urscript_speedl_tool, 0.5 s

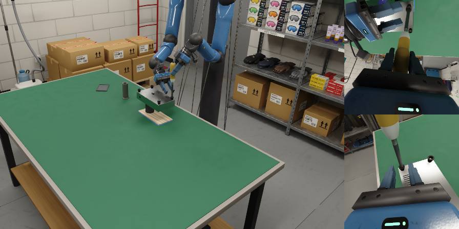R 9 778 1718, 44 48 -76, -87 0 -50, 36. L 19 646 1689, -58 79 -19, 34 2 -94, 39. Base. Camera 965, 2 48 88, 100 -3 0

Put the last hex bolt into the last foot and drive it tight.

speedl(in_tool([0.000, 0.000, 0.000, 0.00, 0.00, 0.00]), a=5) # right
rq_move(156) # right
speedl(in_tool([0.001, 0.000, 0.003, 0.00, 0.00, 0.00]), a=5) # left
rq_move(255) # left
set_base([0.000, 0.000, 0.000])
